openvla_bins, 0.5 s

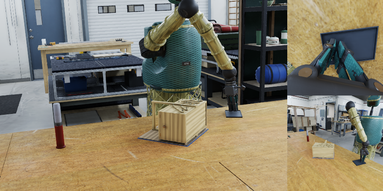R 565 80 2200, 15 98 16, -55 21 -81, 10. Base. Camera 626, -5 -97 -22

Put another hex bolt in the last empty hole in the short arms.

128 133 129 128 128 128 23 128 128 128
